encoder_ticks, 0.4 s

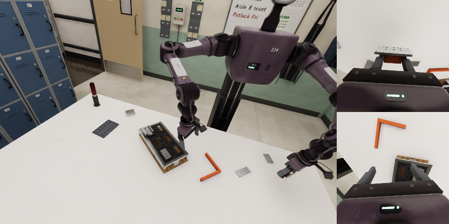R joints 75 67 -90 92 -74 8 -116, 452 -339 176, -6 23 -97, 75 -63 -19, 100. L joints 63 30 -80 69 -76 -12 -29, 523 147 98, -6 -14 -99, 47 -88 10, 49. Torso joints 817. Base. Camera 993 -454 753, -79 -1 -61, -8 99 9
2905,2815,1025,3094,1205,2134,733,100,2769,2389,1142,2828,1184,1916,1723,49,817,0,0,2048

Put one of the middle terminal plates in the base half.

2917,2806,1052,3179,1217,2243,733,100,2837,2451,1055,2975,1235,2073,1487,39,819,0,0,2048
